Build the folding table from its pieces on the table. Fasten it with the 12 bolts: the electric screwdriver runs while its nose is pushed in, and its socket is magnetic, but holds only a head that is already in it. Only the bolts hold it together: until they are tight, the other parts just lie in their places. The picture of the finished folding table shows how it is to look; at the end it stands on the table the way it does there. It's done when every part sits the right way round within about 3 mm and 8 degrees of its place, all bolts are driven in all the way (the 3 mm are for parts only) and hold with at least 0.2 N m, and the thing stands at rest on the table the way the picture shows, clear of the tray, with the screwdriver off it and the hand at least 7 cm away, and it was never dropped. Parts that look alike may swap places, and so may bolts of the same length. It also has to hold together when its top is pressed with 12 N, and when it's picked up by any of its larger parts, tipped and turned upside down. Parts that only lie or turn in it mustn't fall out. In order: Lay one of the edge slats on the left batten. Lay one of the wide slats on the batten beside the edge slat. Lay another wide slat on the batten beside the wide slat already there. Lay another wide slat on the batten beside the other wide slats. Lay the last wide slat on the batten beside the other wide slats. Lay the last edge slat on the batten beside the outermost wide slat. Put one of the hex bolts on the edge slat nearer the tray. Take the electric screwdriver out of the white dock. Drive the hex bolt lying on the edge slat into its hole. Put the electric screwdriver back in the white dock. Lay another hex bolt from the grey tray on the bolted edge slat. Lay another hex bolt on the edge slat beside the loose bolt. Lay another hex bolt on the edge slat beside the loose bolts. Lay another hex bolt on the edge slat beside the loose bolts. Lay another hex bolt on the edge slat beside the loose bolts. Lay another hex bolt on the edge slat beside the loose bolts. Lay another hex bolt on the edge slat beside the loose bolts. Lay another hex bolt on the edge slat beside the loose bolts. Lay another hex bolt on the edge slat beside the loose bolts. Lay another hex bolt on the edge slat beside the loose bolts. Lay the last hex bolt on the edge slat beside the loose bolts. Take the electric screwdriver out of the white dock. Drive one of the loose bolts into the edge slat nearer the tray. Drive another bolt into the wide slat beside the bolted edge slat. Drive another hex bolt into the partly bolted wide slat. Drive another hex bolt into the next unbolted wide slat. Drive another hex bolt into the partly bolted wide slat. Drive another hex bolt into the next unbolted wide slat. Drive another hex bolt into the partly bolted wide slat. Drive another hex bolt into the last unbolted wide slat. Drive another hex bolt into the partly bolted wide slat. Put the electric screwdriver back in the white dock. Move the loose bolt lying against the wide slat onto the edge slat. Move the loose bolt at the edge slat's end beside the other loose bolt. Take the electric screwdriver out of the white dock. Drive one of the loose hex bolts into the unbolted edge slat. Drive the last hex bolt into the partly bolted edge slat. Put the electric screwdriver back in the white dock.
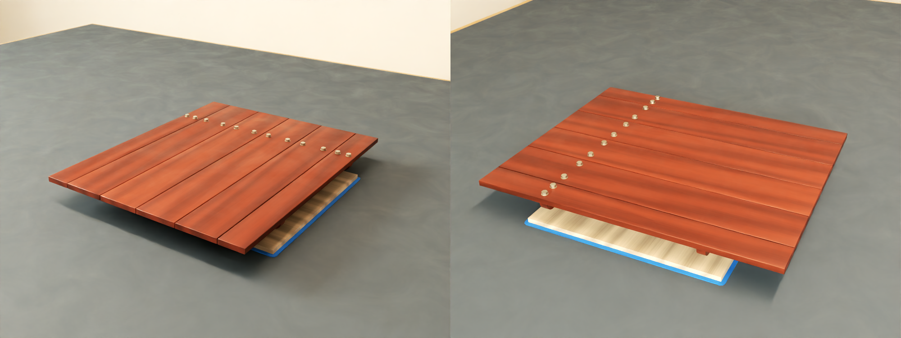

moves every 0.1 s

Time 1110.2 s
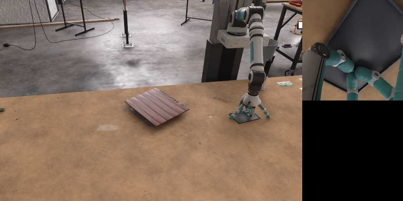C534 R640718527500600497496503600006t500490629i608465633m507509630r493509630l392465633e650596611

Rt500500501i494502504m499500500r501500500l506502505
Ri497501502l506502504
Rt500500501i498501501m499500500r501500500l506502504
Ri496501503
